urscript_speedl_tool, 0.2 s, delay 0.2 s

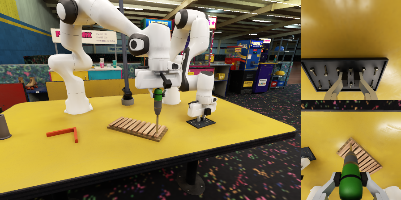R 36 176 633, 0 100 0, -95 0 -30, 36. L 314 383 832, 0 100 0, 88 0 48, 11. Camera 401, 0 30 95, 100 -1 0

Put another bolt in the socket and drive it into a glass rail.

speedl(in_tool([0.000, 0.000, 0.000, 0.00, 0.00, 0.00]), a=5) # right
rq_move(255) # right
speedl(in_tool([0.005, -0.004, -0.004, 0.00, 0.00, 0.00]), a=5) # left
rq_move(233) # left
